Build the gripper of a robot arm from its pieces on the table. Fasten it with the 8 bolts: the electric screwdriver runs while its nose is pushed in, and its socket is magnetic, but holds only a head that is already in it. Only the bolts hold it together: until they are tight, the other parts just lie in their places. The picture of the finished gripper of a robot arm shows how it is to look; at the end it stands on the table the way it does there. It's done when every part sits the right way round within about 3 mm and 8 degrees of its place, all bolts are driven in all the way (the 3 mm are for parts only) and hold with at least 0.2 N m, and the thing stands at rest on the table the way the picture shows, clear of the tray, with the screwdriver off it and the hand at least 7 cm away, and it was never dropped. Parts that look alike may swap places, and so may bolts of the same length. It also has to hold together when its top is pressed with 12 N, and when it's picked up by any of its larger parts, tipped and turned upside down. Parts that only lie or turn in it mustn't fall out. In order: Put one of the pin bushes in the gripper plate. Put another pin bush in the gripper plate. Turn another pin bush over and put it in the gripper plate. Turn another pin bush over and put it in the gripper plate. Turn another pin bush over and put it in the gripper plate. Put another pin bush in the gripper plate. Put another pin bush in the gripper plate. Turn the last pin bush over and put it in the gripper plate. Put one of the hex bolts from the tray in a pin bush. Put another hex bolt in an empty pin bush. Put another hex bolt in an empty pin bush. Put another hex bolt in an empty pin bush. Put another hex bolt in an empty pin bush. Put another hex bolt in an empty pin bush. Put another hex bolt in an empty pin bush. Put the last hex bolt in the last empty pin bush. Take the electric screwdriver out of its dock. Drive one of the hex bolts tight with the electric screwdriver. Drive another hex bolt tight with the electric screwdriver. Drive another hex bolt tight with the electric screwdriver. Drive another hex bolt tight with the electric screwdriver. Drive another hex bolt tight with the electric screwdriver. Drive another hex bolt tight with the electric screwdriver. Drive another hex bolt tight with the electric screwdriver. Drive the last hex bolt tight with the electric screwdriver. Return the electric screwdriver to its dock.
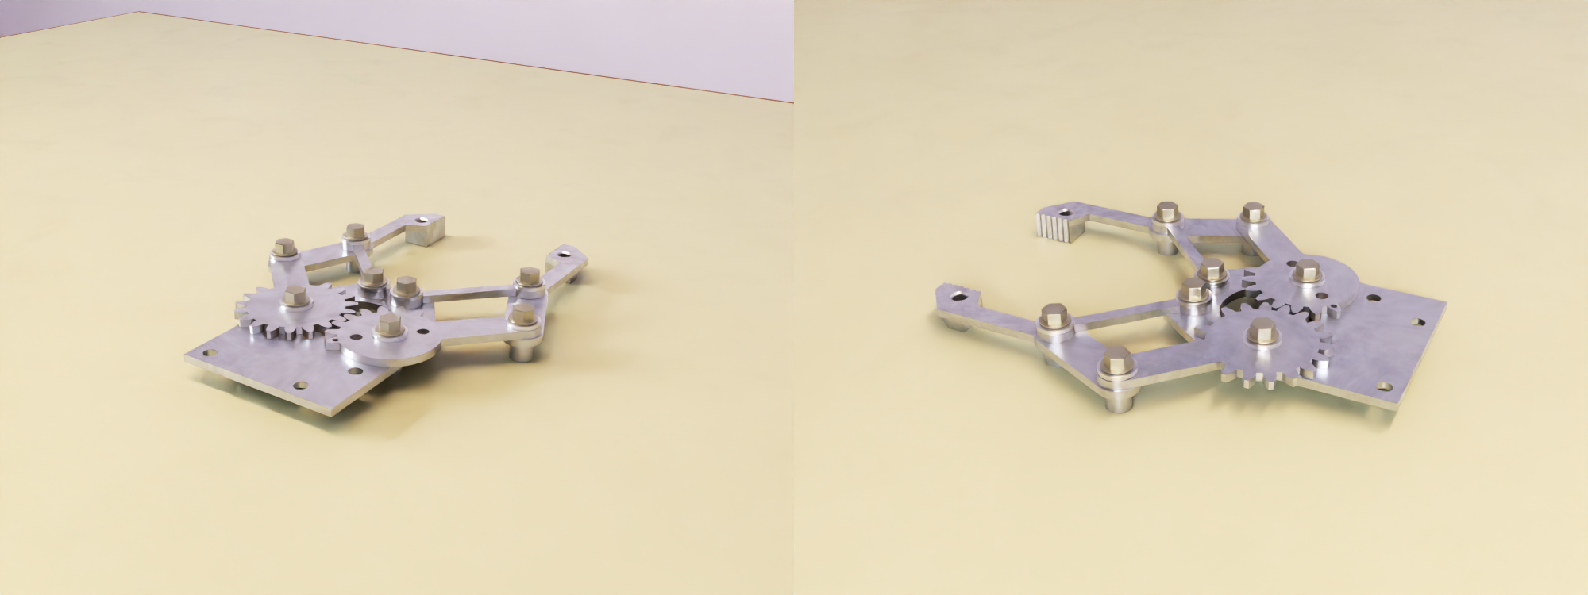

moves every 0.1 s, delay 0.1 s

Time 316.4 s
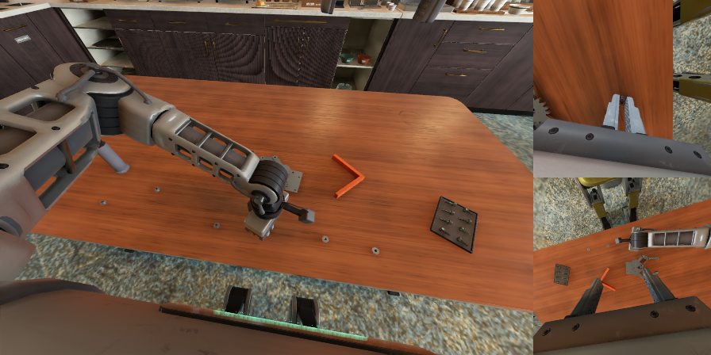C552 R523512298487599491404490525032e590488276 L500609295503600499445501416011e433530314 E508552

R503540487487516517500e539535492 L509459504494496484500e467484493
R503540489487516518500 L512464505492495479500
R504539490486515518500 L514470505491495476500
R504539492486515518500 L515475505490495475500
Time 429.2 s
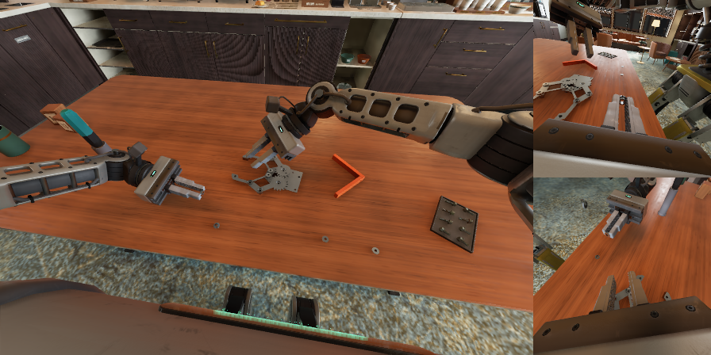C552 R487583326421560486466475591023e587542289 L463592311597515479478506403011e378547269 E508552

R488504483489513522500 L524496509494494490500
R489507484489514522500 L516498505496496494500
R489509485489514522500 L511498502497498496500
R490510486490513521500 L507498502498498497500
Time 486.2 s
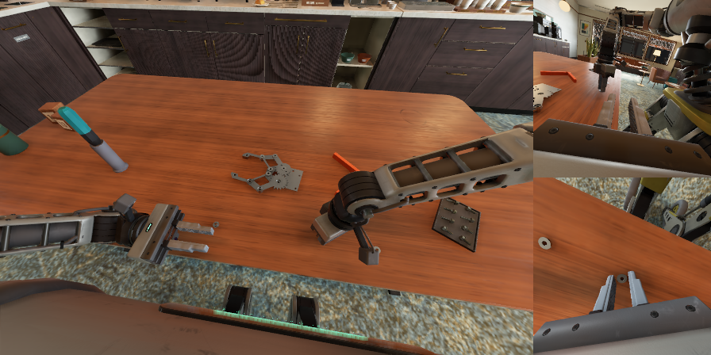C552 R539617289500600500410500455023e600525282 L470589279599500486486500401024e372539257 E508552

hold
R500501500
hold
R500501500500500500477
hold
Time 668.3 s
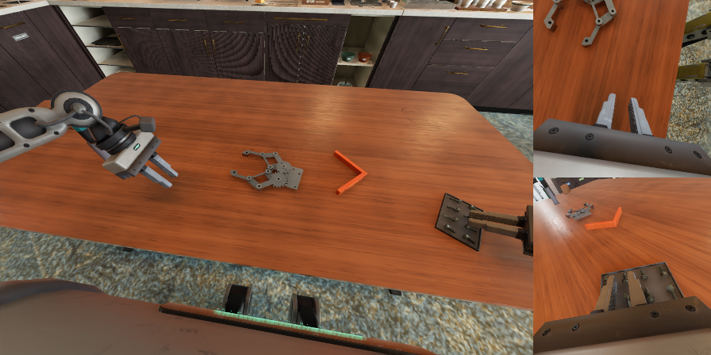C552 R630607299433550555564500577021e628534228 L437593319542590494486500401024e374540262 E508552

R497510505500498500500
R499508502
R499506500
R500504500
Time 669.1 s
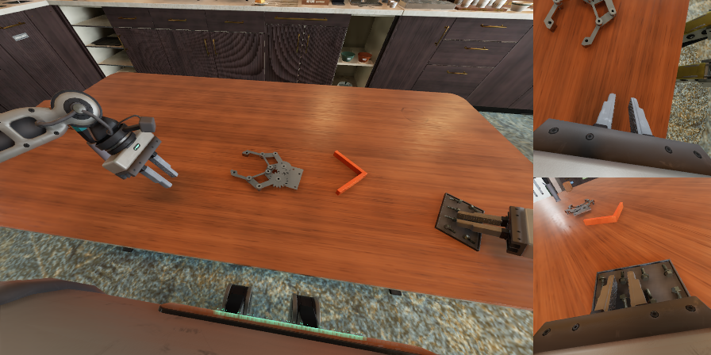C552 R629611300432550554563500578021e627537232 L437593319542590494486500401024e374540262 E508552

hold
R500500500500500500480
hold
hold
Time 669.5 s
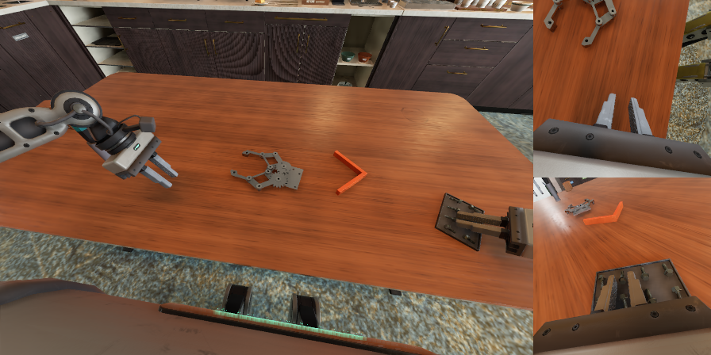C552 R629612300432550554563500578011e627537232 L437593319542590494486500401024e374540262 E508552

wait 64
R500499500
R500491500
R499481501
R492472503501497497500
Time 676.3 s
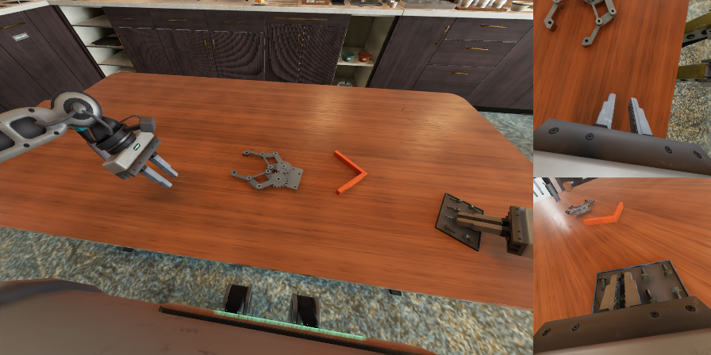C552 R629609300432550554563500578010e628535229 L437593319542590494486500401024e374540262 E508552

R483467505503493494500
R469473507505487490500
R457485510507483487500
R452494513508481485500
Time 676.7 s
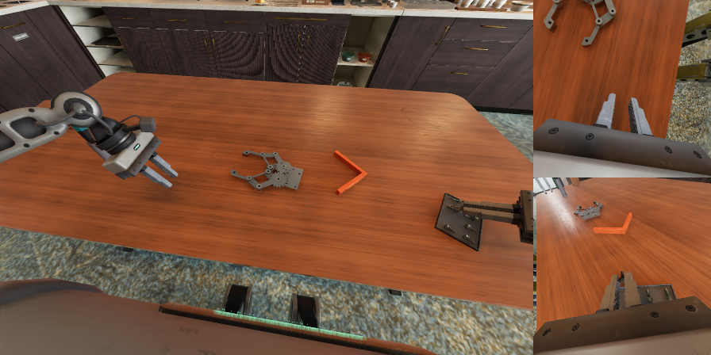C552 R616597303431556546547486587010e628530221 L437593319542590494486500401024e374540262 E508552

R452499513508480485500
R451500513508480485500
R451500514508480485500
R452500514508480484500e499497522
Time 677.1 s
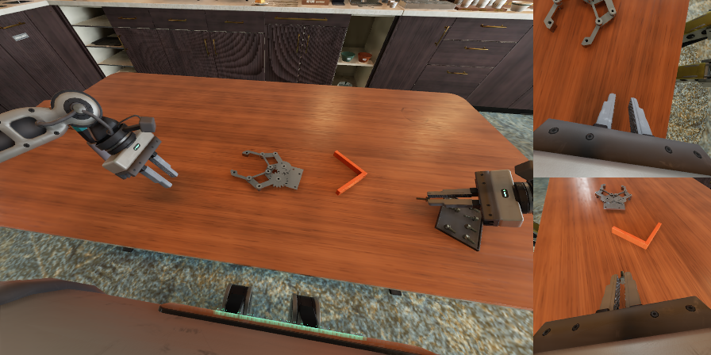C552 R597597309433566534518470594010e628530226 L437593319542590494486500401024e374540262 E508552

R452501514508481484500 Le500503500
R452500515508481485500e496494532
R453500514507480485500 Le500503500
R453498513508480484500e491487541
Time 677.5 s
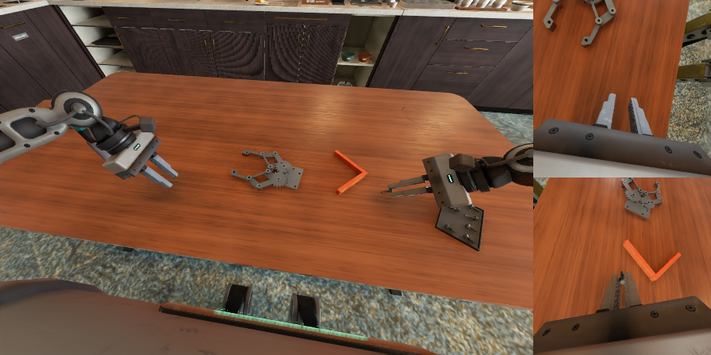C552 R576597315442578524482459589010e627530239 L437593319542590494486500401024e374541262 E508552

R453500511508481484500 Le500504500
R452497514508481485500e481484548
R452502514507481484500
R453498516508480484500
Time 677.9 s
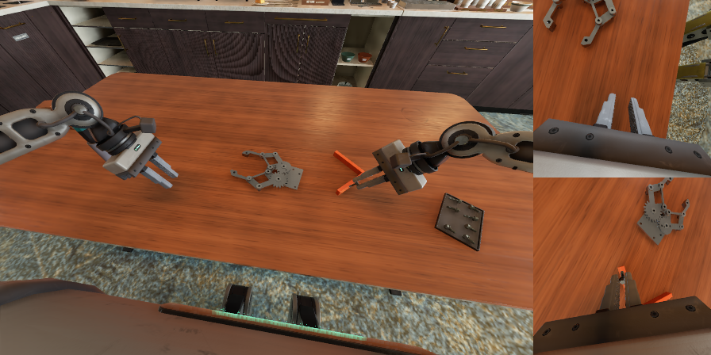C552 R555597321456588518447458574010e619523260 L437593319542590494486500401024e374541262 E508552

R455500514508480485500 L500501500
R456498515508481485500e459484545
R455497516508481484500
R454496517508480484500
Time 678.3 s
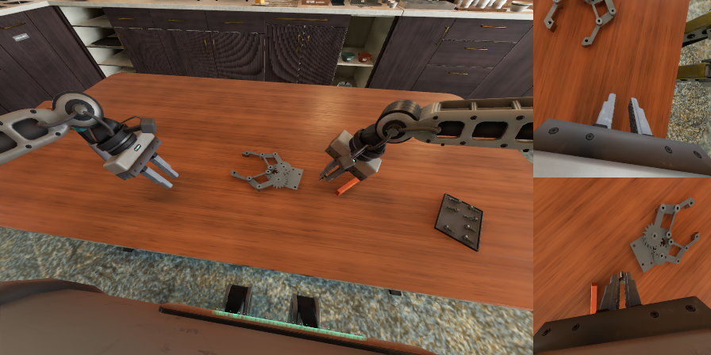C552 R533595329475595518416469546010e601516280 L437592319542590494486500401024e374541262 E508552

R453497518508480485500
R453499519508481485500
R453499519508481485500
R456502516508482486500
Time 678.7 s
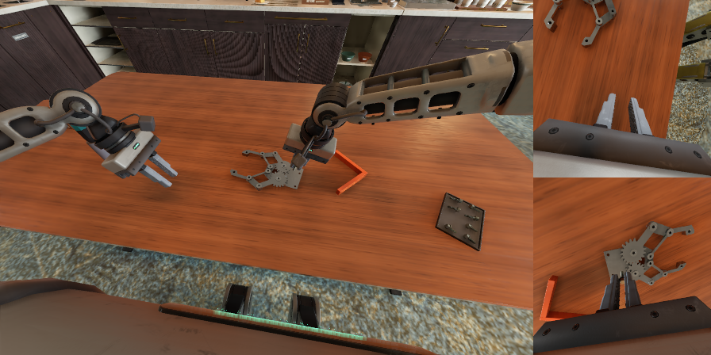C552 R513595337492597524402488516010e577513294 L437592319542591494486500401024e374541262 E508552

R461506512507484488500
R474511508505489492500
R488515504502495496500
R497514501
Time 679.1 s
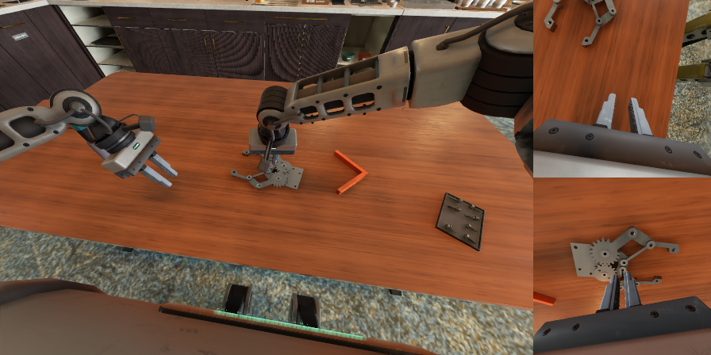C552 R501598341500595530400500499010e561516297 L437592319542590494486500401024e374541262 E508552

R500511499e497503501
R500507499
R500504500
hold
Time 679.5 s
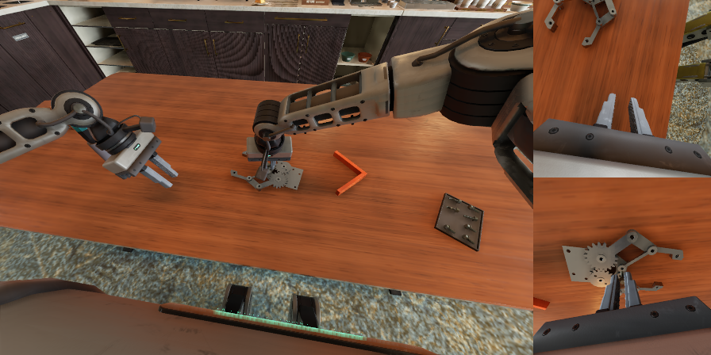C552 R501603341500595530400500498010e560519298 L437593319542590494486500401024e374541262 E508552

hold
hold
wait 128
R500502500
R499504499
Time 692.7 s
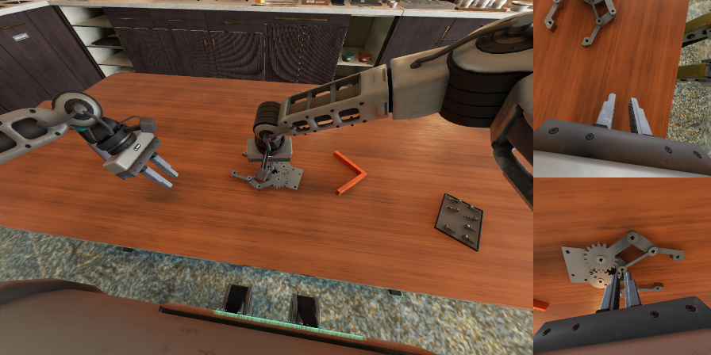C552 R501604341500595530400500498010e560519298 L437593319542590494486500401024e374541262 E508552

R499504499
R500503500500500499500
R500502501
R500501501
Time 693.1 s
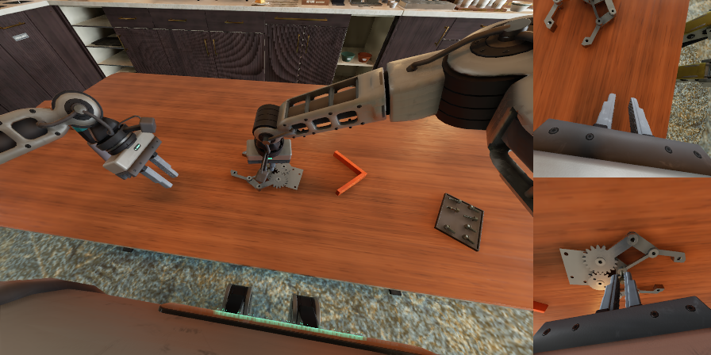C552 R501605341501595530400501498010e559520298 L437593319542590494486500401024e374541262 E508552

R500501501
hold
R500501500
R500502499
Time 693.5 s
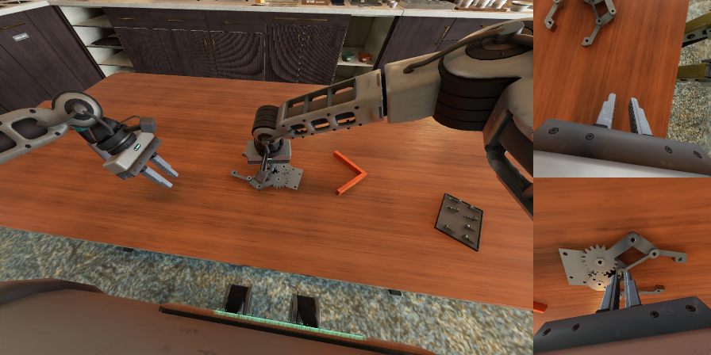C552 R501605341501595530400501498010e559520298 L437593319542590494486500401024e374541262 E508552

hold
hold
hold
hold
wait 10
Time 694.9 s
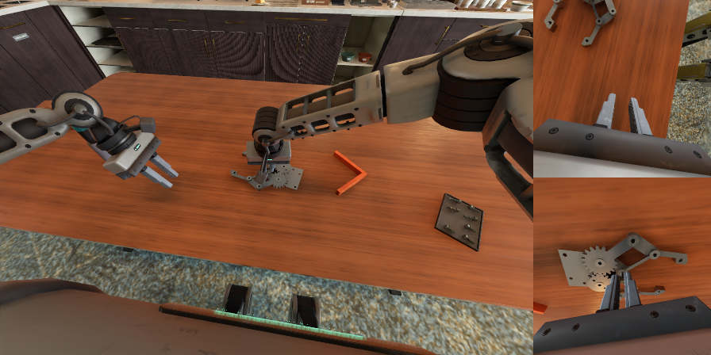C552 R501606341501595530400501499010e559520298 L437593319542590494486500401024e374541262 E508552

hold
hold
hold
hold
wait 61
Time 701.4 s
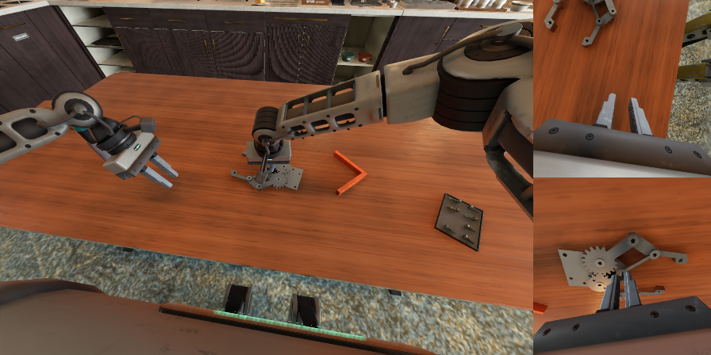C552 R501606341501595530400501499010e559520298 L437593319542590494486500401024e374541262 E508552

hold
hold
hold
hold
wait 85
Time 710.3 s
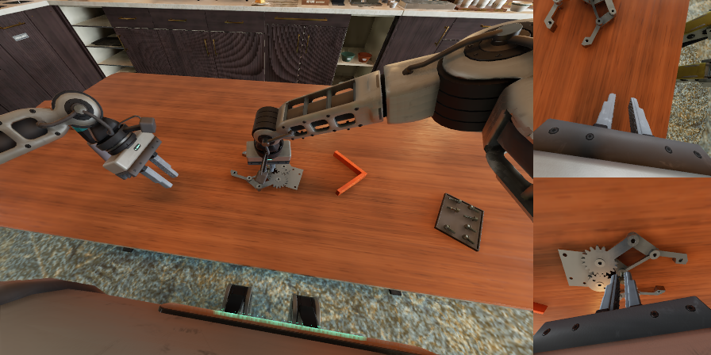C552 R501606341501595530400501499010e559520298 L437593319542590494486500401024e374541262 E508552

hold
hold
hold
hold
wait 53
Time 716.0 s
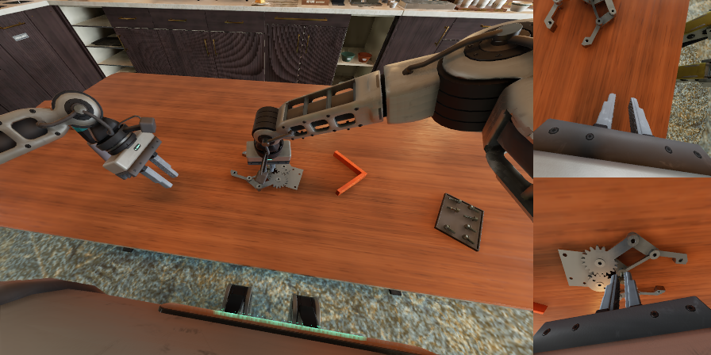C552 R501606341500595530400501498010e559520298 L437593319542590494486500401024e374541262 E508552

hold
hold
hold
hold
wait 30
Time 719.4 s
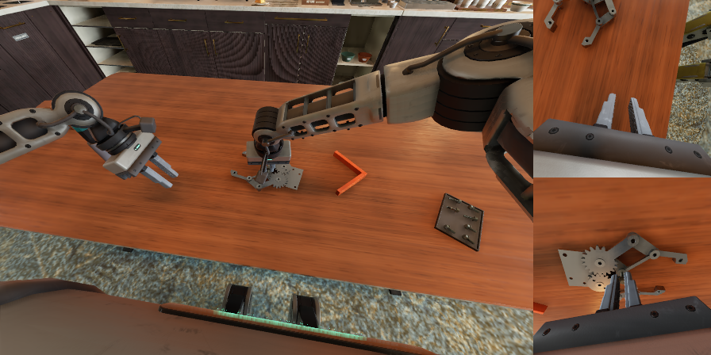C552 R501606341500595530400501498010e559520298 L437593319542590494486500401024e374541262 E508552

hold
hold
hold
hold
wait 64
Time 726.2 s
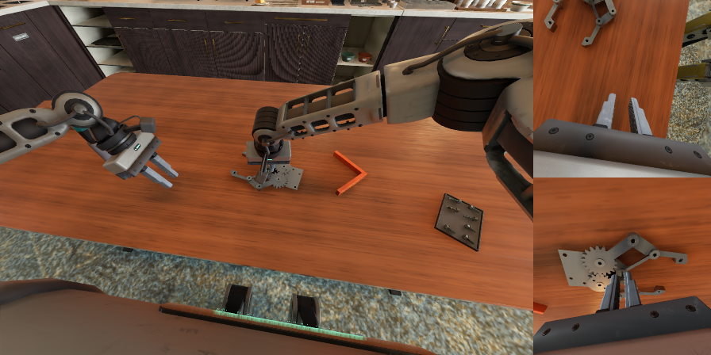C552 R501606341501595530400501499010e559520298 L437593319542590494486500401024e374541262 E508552

hold
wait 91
R500502500
R500505500
R500506500
